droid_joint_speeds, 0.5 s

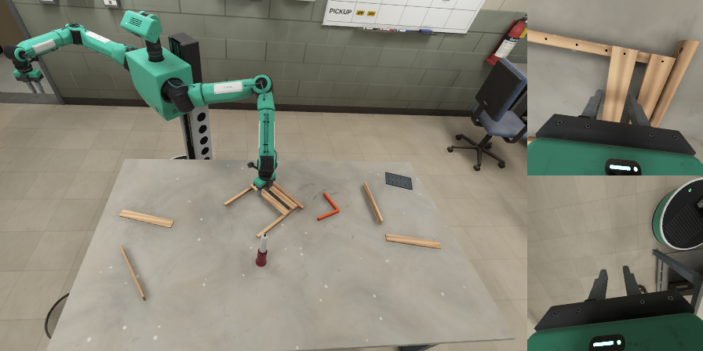R joints 115 67 -108 98 -80 93 -21, 560 -441 253, -1 0 -100, -78 63 0, 29. L joints 71 139 -113 97 102 -54 41, -22 764 32, 0 0 -100, -100 1 0, 48. Torso joints 569. Base. Camera 672 1361 1127, -52 -45 -73, -71 70 8

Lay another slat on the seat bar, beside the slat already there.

[0.00, 0.00, 0.00, 0.00, 0.00, 0.00, 0.00, 0.73, -0.06, 0.05, 0.12, 0.03, 0.04, -0.09, -0.10, 0.56, 0.000, 0.000, 0.000, 0.000]
